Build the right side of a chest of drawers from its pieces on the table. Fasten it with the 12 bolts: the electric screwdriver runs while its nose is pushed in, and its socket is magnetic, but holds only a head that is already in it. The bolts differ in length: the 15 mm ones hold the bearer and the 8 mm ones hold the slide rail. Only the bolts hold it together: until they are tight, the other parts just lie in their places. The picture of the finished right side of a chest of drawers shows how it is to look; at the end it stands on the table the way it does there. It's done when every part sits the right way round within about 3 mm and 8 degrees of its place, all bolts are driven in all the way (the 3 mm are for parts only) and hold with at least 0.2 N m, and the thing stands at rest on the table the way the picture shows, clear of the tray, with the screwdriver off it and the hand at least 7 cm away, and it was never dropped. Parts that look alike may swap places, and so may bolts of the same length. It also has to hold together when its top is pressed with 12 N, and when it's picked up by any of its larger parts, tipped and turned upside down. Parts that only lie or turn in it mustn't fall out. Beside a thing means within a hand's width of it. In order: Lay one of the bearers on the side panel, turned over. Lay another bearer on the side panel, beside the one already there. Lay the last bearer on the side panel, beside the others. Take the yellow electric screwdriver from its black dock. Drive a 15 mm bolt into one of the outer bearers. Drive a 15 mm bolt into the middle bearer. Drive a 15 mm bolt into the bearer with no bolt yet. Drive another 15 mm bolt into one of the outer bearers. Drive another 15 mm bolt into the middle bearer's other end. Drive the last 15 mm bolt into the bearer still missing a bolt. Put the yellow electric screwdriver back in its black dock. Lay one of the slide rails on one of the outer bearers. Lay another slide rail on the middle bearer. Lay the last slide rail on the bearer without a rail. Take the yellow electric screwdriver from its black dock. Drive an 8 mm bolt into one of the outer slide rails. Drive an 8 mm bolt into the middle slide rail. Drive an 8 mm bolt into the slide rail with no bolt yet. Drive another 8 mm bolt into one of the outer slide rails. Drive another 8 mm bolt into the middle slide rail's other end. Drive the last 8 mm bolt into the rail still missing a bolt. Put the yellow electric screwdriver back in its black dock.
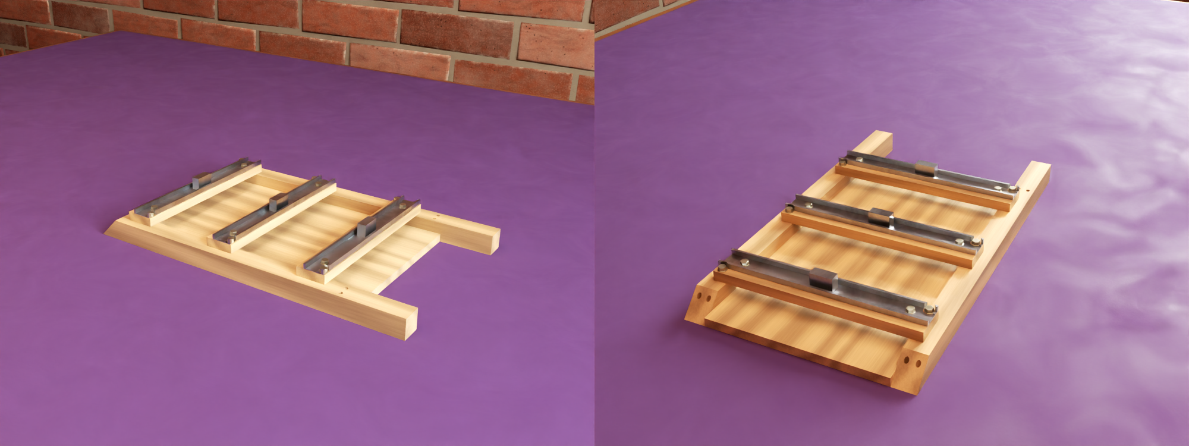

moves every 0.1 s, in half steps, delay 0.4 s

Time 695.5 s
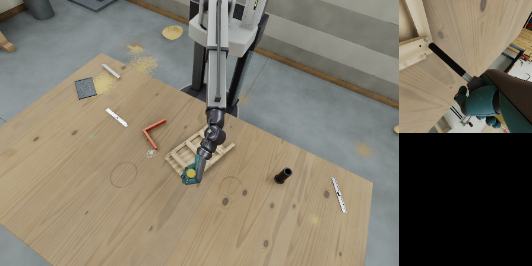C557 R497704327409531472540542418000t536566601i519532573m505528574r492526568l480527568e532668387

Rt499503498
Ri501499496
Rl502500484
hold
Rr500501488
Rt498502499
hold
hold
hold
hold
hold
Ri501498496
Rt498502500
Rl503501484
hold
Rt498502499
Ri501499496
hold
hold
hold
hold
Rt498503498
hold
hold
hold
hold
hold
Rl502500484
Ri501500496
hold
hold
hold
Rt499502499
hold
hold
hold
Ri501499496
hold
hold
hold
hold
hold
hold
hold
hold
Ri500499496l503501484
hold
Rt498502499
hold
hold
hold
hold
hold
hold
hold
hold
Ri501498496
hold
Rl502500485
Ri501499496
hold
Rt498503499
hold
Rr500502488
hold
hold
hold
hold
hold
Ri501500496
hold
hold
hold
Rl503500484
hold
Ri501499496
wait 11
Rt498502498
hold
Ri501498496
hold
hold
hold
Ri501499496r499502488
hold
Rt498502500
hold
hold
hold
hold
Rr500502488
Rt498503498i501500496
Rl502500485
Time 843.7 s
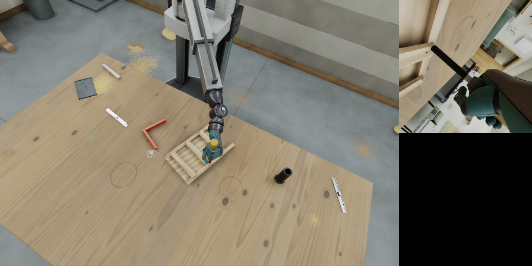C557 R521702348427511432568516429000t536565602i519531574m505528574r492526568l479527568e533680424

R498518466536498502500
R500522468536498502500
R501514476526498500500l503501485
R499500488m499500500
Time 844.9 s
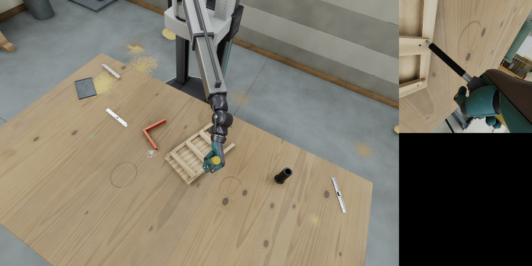C557 R522705337427534440568544441000t536564602i519531573m505529574r492526568l480527568e534667405

Rm500499500
hold
hold
hold
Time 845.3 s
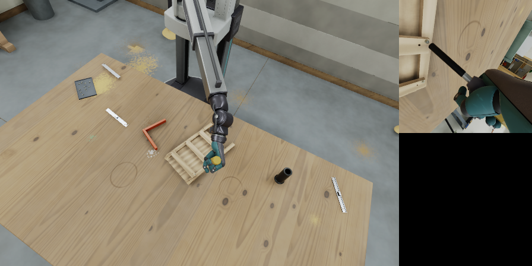C557 R522705337427533440568544441000t536564602i519532573m505529574r492526568l480527568e534668405

Rm500501500
hold
hold
hold
hold
hold
hold
Ri501499495
Rr499502489
hold
hold
hold
hold
Rl502500486
hold
Rr500502489
hold
hold
hold
Rl503501486
hold
hold
hold
hold
hold
hold
hold
Rr500501489
hold
hold
hold
Ri501500494
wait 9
Rr501502490
hold
hold
hold
Rr500501489
hold
hold
Ri501499495
hold
Rr499501489
hold
Rl503500485
hold
hold
hold
hold
hold
hold
hold
hold
Rr500501489
hold
hold
hold
hold
hold
hold
hold
hold
Rr501502489
hold
hold
hold
hold
Rr500501489
hold
Rr499501489
hold
hold
hold
hold
hold
hold
hold
Rl502501486
hold
hold
hold
hold
Rr500502489
Rm500499500
hold
hold
hold
hold
Rl503500485
hold
hold
hold
hold
hold
hold
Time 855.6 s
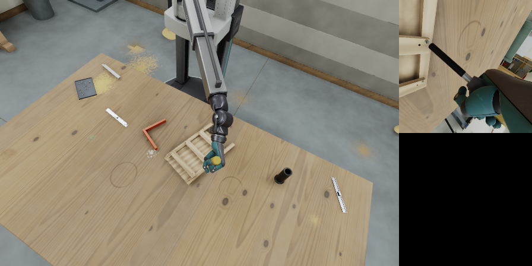C557 R522705337427533440568544441000t536564602i519531574m505528574r492526568l480527568e534668405

Rr501501489
hold
hold
hold
hold
Rr500501489
hold
hold
hold
Rr499501489
hold
hold
hold
hold
hold
hold
hold
Rr500502489
hold
hold
hold
hold
hold
hold
hold
Rl503501485
hold
hold
hold
hold
Rr501501489
hold
hold
hold
hold
Rr500501489
Ri500499494
hold
hold
Rr499501489l502500485
hold
Ri501499495
hold
hold
hold
hold
Ri502500494
Rl503501485
Rr500502490
hold
hold
hold
Rr500501489
hold
Ri501499495
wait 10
Rl503500485
hold
hold
Rr501502489
hold
hold
hold
Rr500501489
hold
hold
Ri500499494
R494488502r499501489
R488470507502502500500
R473460516504504502500
R456464527506504506500
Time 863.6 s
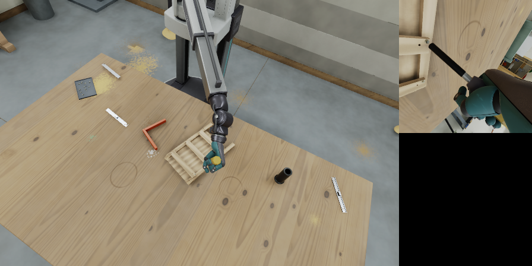C557 R522705337427533440568544441000t536564602i519531573m505528574r492526568l480527568e534668405

R436474542506506508500
R425486553509508510500i501500495
R415496559509510512500
R411500559511510511500
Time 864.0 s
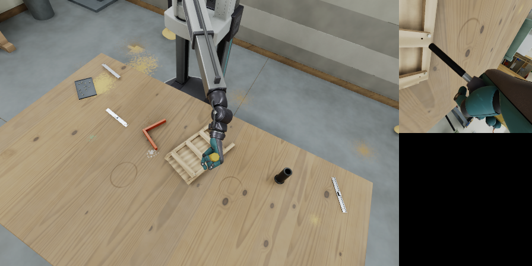C557 R516698341425533442566547441000t536564602i519531573m505528574r491526568l480527568e531662408

R409500558511510511500
R409500558511510511500r500502489
R410500562511510511500l502500485
R410502564511510511500i502499495
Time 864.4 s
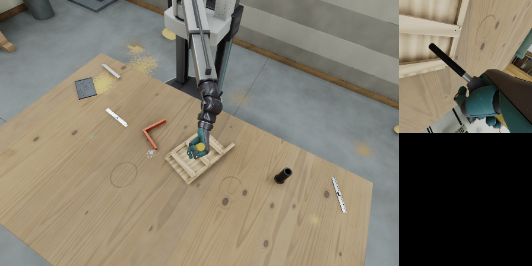C557 R499697353419530449558555440000t536564602i519532573m505528574r491526568l480527568e520659417

R408502562509510512500
R406502562509510512500
R406502562511510511500
R406506562511510511500l503501485
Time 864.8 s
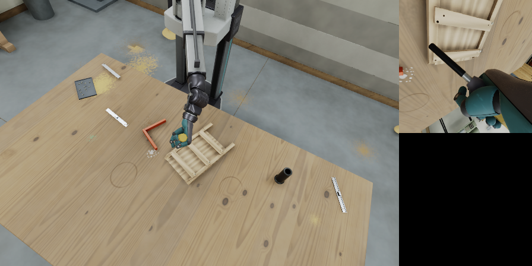C557 R481697365414526456549564441000t536564602i519532573m505528574r492526568l480527568e508659426

R408508564511510511500
R410510566511510511500
R410508566511512511500
R408506562509512512500
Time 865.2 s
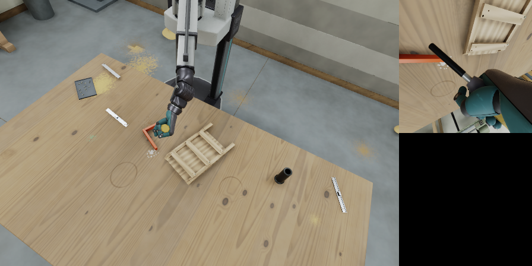C557 R461698379409520463540572443000t536564602i519531574m505528574r492526568l480527568e496660435

R407504560509510512500
R410504562511510511500
R411506559511510511500i501499494r501501489
R411508557509510512500
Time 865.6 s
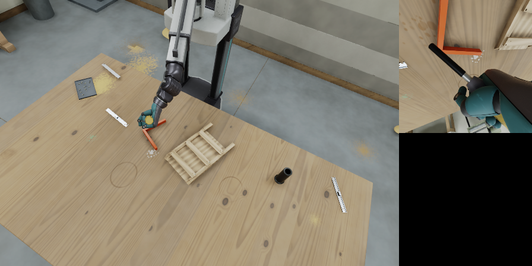C557 R442699392406514471529579445000t536564602i519531574m505528574r492526568l480527568e484662443

R411510555509510512500
R409510560511510511500
R409510560511510511500
R411512559509510512500r500501489
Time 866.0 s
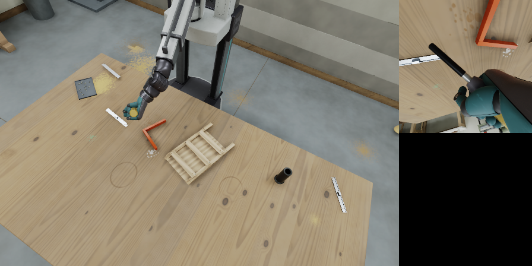C557 R423700405403507477518584449000t536564602i519531573m505528574r492526568l480527568e473665451

R411516559509510510500
R408518562509510510500
R408518562509510512500i500500495
R410514562511510511500r499501490
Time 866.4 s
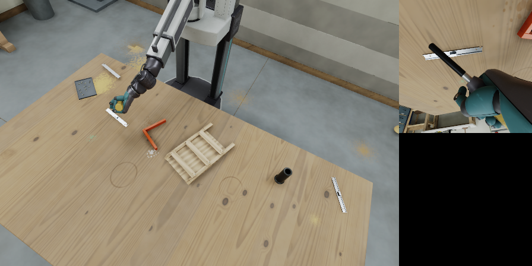C557 R404702418401500484507589455000t536564602i519531573m505528574r492526568l480527568e460669457

R409514558511510511500
R405518558509508512500
R405520558509508510500
R409516560509508510500i501499495
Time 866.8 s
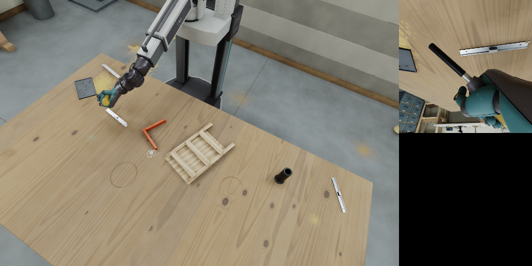C557 R385705431401492491496592460000t536564602i519532573m505528574r492526568l480527568e447674464

R423518553509508510500
R438526542506508508500
R456532527504506504500r500502490
R471538516502504502500
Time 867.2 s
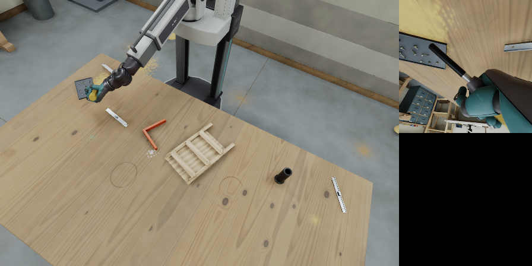C557 R366708443401484496486593467000t535564602i519532573m505528574r491526568l480527568e433680470

R487532509i502499495
hold
hold
hold
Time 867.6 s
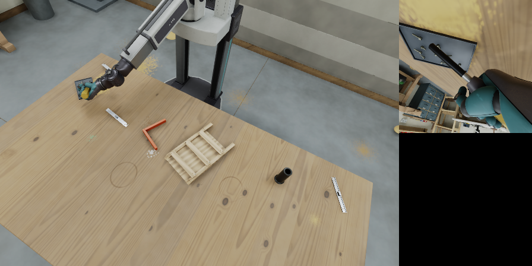C557 R356715450402480499481594471000t535564602i519532573m505528574r491526568l480527568e425688473

hold
hold
hold
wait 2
Rr501501490
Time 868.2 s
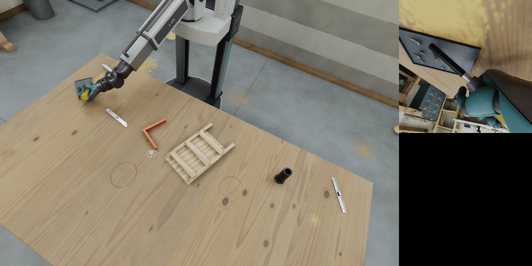C557 R355717451402479499481594471000t536564602i519531574m505528574r492526568l480527568e425689473

Ri501499495
hold
hold
Rr500501490
hold
hold
hold
Rl502500485
hold
hold
Rr499501490
Ri500500495
hold
Rl503501485
Rr500501490
hold
Ri501499495
hold
hold
hold
hold
hold
Ri502499495
hold
hold
Rr501501490
hold
Ri501499495
hold
Rr500501490
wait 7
Rr499501490
hold
hold
hold
hold
Ri500499495
hold
Rr500501490
hold
hold
Ri501499495
Rl502500486
hold
hold
Rr501501491
hold
hold
hold
Ri502499495l503501485
hold
hold
Rr500501490
R498500500
R494502502
R490502505
R488502507r499501491
R488500507
R490502507i501500495
R490502507
R490502507
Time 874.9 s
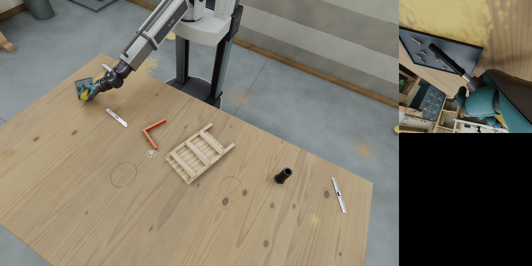C557 R354717452402479499480594471000t536564602i519531574m505528574r492526568l480527568e423690474

R490502507
R490502509
R490504509
R494504504
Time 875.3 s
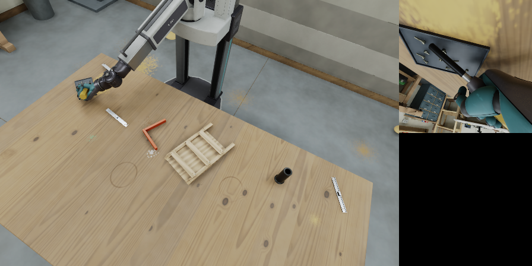C557 R352717453402479499481594471000t536564602i519532574m505528574r491526568l480527568e422690475

Rr500501491
R500502500i500499495
R500504500
R500506500
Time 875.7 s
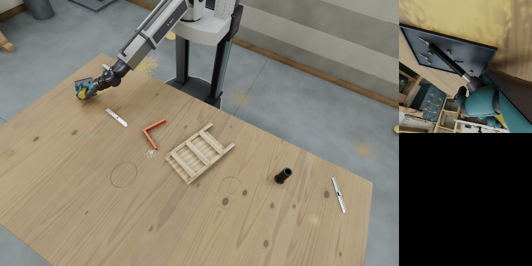C557 R350718455402479499481594471000t536564602i519532574m505528574r491526568l480527568e420691476

R500498500
Ri501499495
Rt498502499r501501491
hold
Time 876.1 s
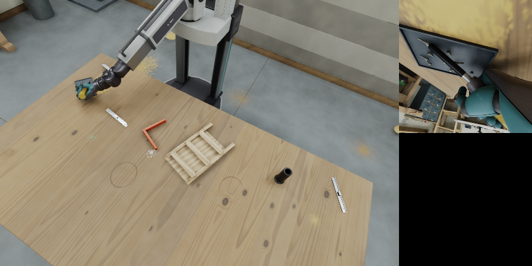C557 R350719455402479499481594471000t536564602i519531573m505528574r491526568l480527568e420691476

Rt499501499
Rl502500486
hold
hold
Rr500501491
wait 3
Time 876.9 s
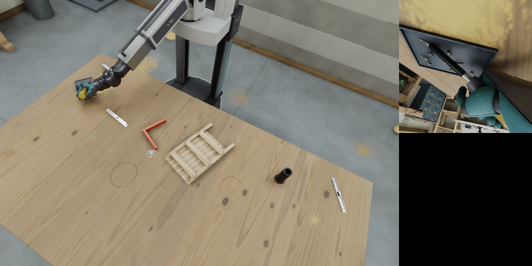C557 R350719455402479499481594471000t536564602i519531573m505528574r492526568l480527568e420691476

Ri502499496r499501491
Rl503501485
hold
hold
hold
Ri501500495
hold
Rr500501491
hold
hold
Ri500499496
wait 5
Rl502500486
hold
hold
hold
hold
Rr501501491
hold
hold
hold
Rr500501491l503501485
hold
hold
hold
R498502498i501500496
R498502500
R496500504r499501491
R496500506t498502500
R498500506
R498500508t497502500
R499498510
R497498510t497503499
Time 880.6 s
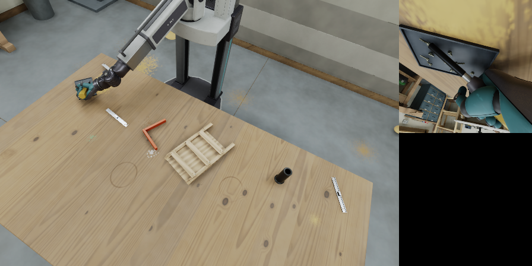C557 R350719455402480499481594471000t536564602i519532573m505528574r491526568l480527568e420691477

R496500508
R496500508t497503498l502500486
R497500510r500501491
R497500510
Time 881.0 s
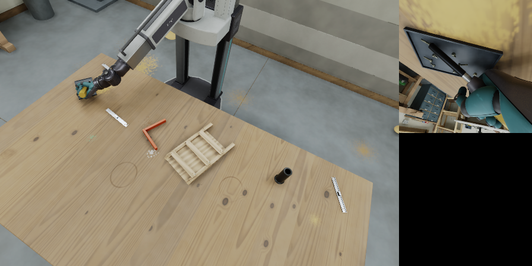C557 R350719457402480499481594471000t535564603i519532574m505528574r491526568l480527568e420691478

R497500510
R498500508i502499495
R500500506t498503498
R500500504
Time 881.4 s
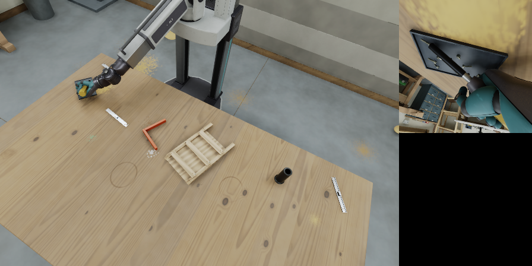C557 R349719459402480499481594471000t535565602i519532574m505528574r491526568l480527568e419691480

R498500502
R496500502t497503499
R496500502r501501491l503501485
R498500504
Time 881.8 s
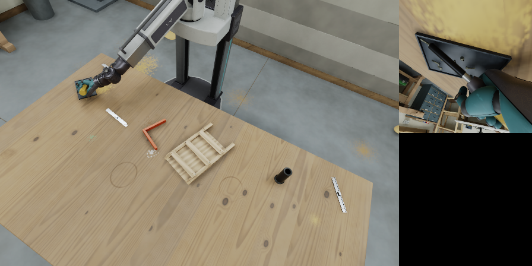C557 R349719461402480499481594471000t535565601i519532574m505528574r491526568l480527568e420691481

R498500504
R498500498i501498495
R498500498
hold
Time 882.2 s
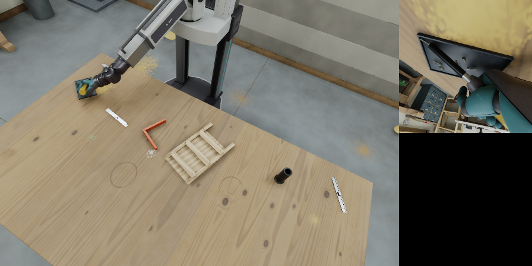C557 R349719461402480499481594471000t535565602i519532574m505528574r492526568l480527568e419691482

Rr500501491
hold
hold
hold
Rr499500491
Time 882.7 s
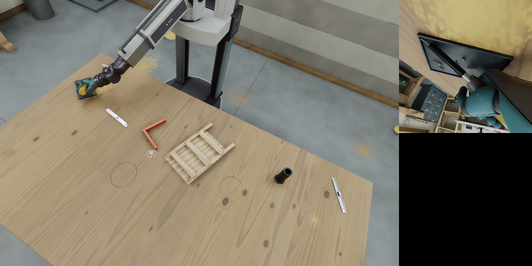C557 R349719461402480499481594471000t535565602i519531574m505528574r492526568l480527568e419691482

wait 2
R500500500t497504498
R500500502r500501491
R498500504
R498498504l502500486
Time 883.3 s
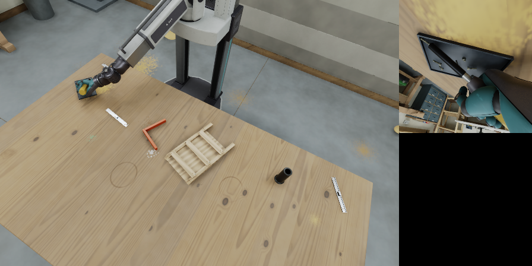C557 R349719461402480499481594471000t535565602i519531574m505528574r491526568l480527568e419691482

hold
R500498500
R498496500t499502499
hold
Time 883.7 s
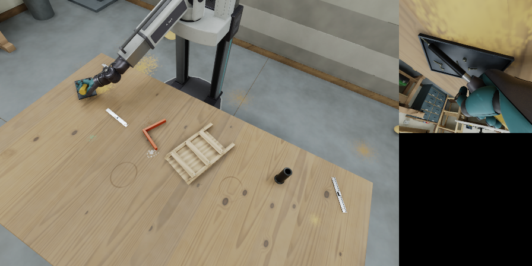C557 R349719462402480499481594471000t534565602i519531574m505528574r491526568l480527568e419691482

R498496502t499501500
hold
hold
R500498502t499501499i502499495l503501485
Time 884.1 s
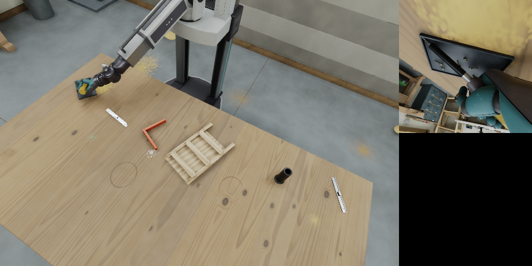C557 R349718462402480499481594471000t535565602i519531574m505528574r491526568l480527568e419690483

hold
hold
hold
Rr501501491
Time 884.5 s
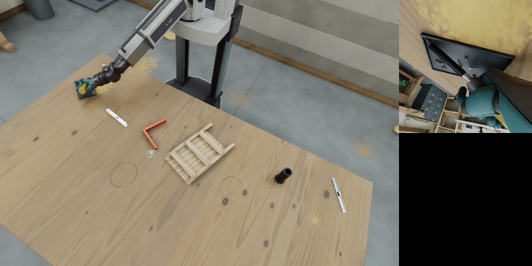C557 R349718462402479499481594471000t535564603i519531574m505528574r491526568l480527568e419690483

Ri501499495
hold
hold
Rr500501491
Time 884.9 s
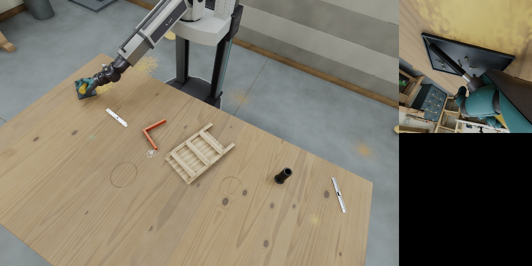C557 R349718462402479499480594471000t536564602i520531574m505528574r492526568l480527568e419690483

hold
R500490498
R500468494i500499495
R499446490
R501436490r499501491
R502442494
R500468498
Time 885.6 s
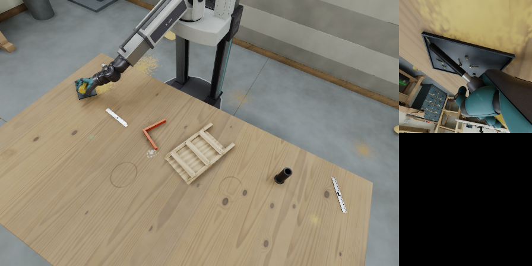C557 R349715462402479499480594471000t536564602i519531574m505528574r492526568l480527568e419688483

R498490498t498502499
R498498498
Rt497502499
Ri501500495
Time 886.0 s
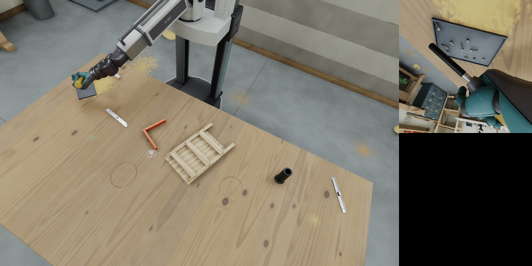C557 R349704461402480499481594471000t536564602i519531573m505528574r491526568l480527568e420678482

Rt497503499
Rr500502492
hold
hold
Ri501499495
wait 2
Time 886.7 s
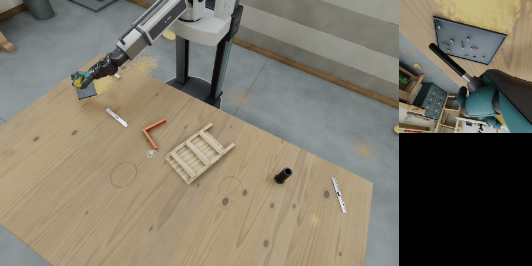C557 R349704461402479499481594471000t535565602i519531574m505528574r492526568l480527568e420678482

Rt497503498r500501491l502500486
hold
hold
hold
Ri502498495
hold
hold
Rt499501500
hold
Rt500501500l503501485
Rt499501500
hold
hold
hold
hold
Rr500500491
hold
hold
Ri501499495
hold
hold
hold
Ri500499494
Rr500501491
hold
hold
Rt498502499i501499495
hold
Rl502500486
Rt498502498
Rt497503498
hold
hold
hold
hold
Rt497503499
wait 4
Ri502499495
Rl503501485
hold
Rt498502499
Rt499501500
Rt500501500
hold
hold
Rr499501492
Rt498501499
hold
hold
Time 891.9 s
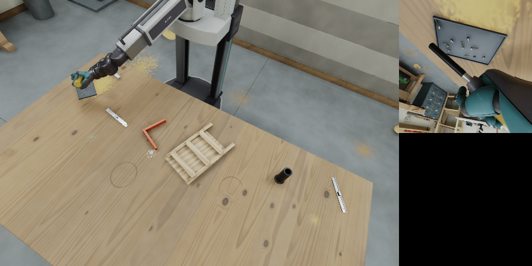C557 R349704461402479499481594471000t535564602i519531573m505528574r492526568l480527568e420678482

Ri501499495
hold
hold
hold
Rr500501492
Rl502500486
Ri500499495
hold
hold
hold
Rl503501486
Rt498502499
hold
Rr501501491
Rt497503499
hold
hold
Ri501499495
Rr500501491
hold
Rt498503499i502499495
Rr499501491
hold
Rt499501499l502500486
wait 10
Rr500502491
hold
hold
R500498500
R512482503488508503500l503501485
R527460510474518506500i501500495
R541446514465528510500r500501491
R551444517457534513500
R557452517453536513500
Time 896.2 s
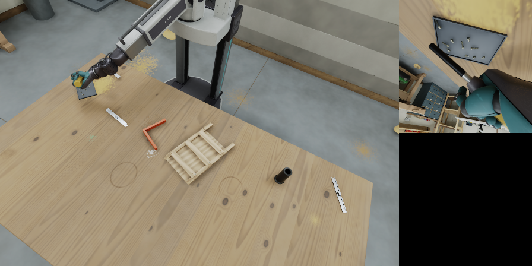C557 R350703461402479502479593469000t536564602i519531574m505528574r492526568l480527568e421678482

R559458516449538515500
R559470516447540515500
R559482518447542515500i500499495
R561496520447542515500
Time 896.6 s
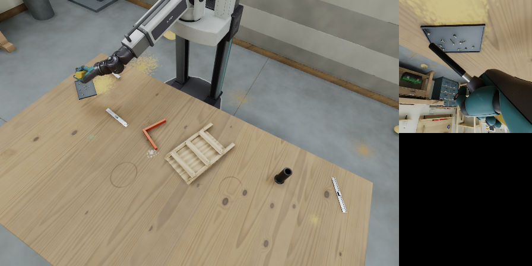C557 R360692466408476530463578449000t536564602i519532573m505528574r492526568l480527568e431672480

R559510520449542515500
R559524522451540515500t498502499
R557536523453538515500
R549548519459532510500t497503499
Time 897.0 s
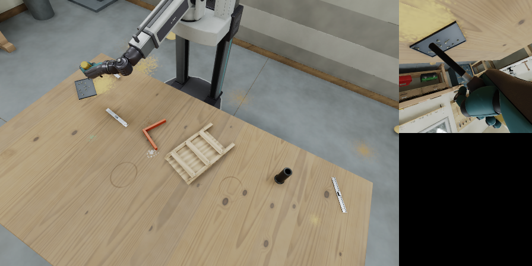C557 R374688471424485563439550438000t536564602i519532573m505528574r492526568l480527568e441670475

R535556514470524508500i501499496
R521554509480516505500l502500486
R510552505490510501500
R502534502
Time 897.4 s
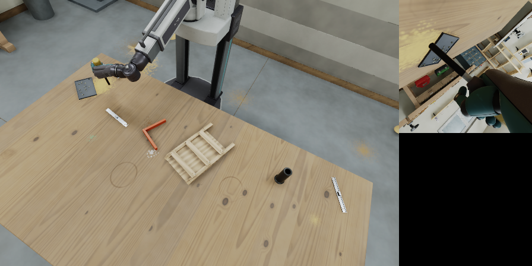C557 R386695477443503582420523444000t535565602i519532573m505528574r492526568l480527568e448675471

R500514500498502498500r500500491
Ri502498495
hold
hold
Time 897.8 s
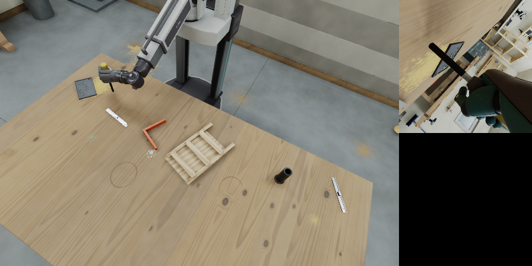C557 R390706478449508586416516449000t535565602i519532573m505528574r492526568l480527568e449683469

Rt497503498
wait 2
R498500500498500500500t497503498
R498502500l503501486
R500506500
R500506500
R498506500
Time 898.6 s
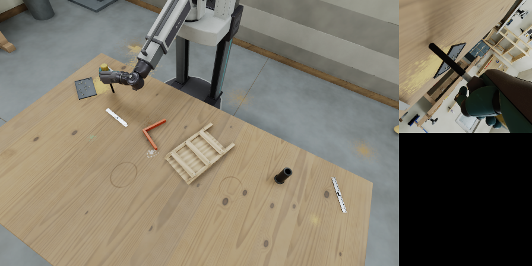C557 R390706478450509586415516449000t534565602i519531574m505528574r492526568l480527568e449683469

R498506500
R498508500t498503499i502499495
R498508500
R498498500l502500486
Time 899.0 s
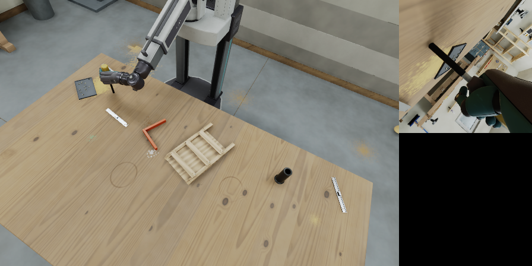C557 R390707478450509586415515449000t534565601i519531574m505528574r492526568l480528568e449684469

hold
hold
hold
hold
